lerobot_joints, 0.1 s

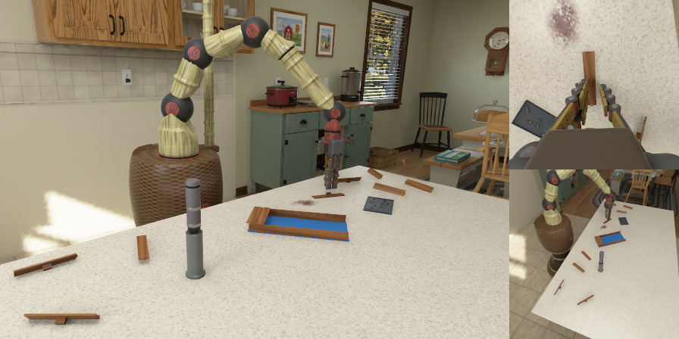R joints -41 23 36 78 0 42 154, 497 404 53, 1 0 -100, -92 39 0, 22. Torso joints 157. Base. Camera 1303 -709 474, -72 64 -27, 66 75 2
{"j1.pos": -40.8, "j2.pos": 23.4, "j3.pos": 35.9, "j4.pos": 78.4, "j5.pos": -0.2, "j6.pos": 41.9, "j7.pos": 154.0, "grip.pos": 17, "t1.pos": 157.3, "forward.pos": 0.0, "left.pos": 0.0, "turn_left.pos": 0.0}

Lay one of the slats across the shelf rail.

{"j1.pos": -40.8, "j2.pos": 23.2, "j3.pos": 35.9, "j4.pos": 78.6, "j5.pos": -0.2, "j6.pos": 42.0, "j7.pos": 154.0, "grip.pos": 17, "t1.pos": 153.2, "forward.pos": 0.0, "left.pos": 0.0, "turn_left.pos": 0.0}
